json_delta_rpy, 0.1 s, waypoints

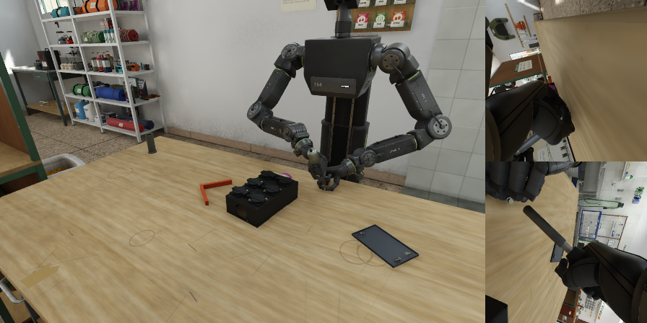R 515 106 102, 74 22 -63, -27 96 2, 0, tips 30 53 86, 17 30 59, 5 26 62, -7 23 59, -18 23 58. L 407 103 5, 85 1 -53, -1 100 0, 0, tips 15 -35 89, 16 -46 91, 6 -37 56, -8 -35 50, -18 -34 45. Base. Camera 1338 426 577, -72 -55 -42, -59 81 -5

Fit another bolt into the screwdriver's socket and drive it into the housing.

{"right": {"position": {"x": -6.3, "y": 1.0, "z": -5.0}, "rotation": {"roll": -0.1, "pitch": 0.2, "yaw": 0.0}, "thumb": {"thumb_x": -0.9, "thumb_y": 1.8, "thumb_z": -0.6}, "index": {"index_x": 0.0, "index_y": 7.0, "index_z": -12.9}, "middle": {"middle_x": -0.1, "middle_y": 13.7, "middle_z": -13.4}, "ring": {"ring_x": -1.8, "ring_y": 14.9, "ring_z": -14.0}, "little": {"little_x": -1.8, "little_y": 11.1, "little_z": -22.0}}, "left": {"position": {"x": -0.2, "y": 0.5, "z": -0.6}, "rotation": {"roll": -0.1, "pitch": 0.7, "yaw": -0.4}, "grip": 0.01, "thumb": {"thumb_x": 0.1, "thumb_y": -0.9, "thumb_z": -0.7}, "index": {"index_x": 0.1, "index_y": 2.4, "index_z": -2.2}, "middle": {"middle_x": 0.0, "middle_y": -0.1, "middle_z": -0.5}, "ring": {"ring_x": -0.1, "ring_y": 0.0, "ring_z": 0.0}, "little": {"little_x": 0.2, "little_y": 0.0, "little_z": 0.1}}, "base": {"forward": 0.2, "left": 0.4, "turn_left": 0.0}}
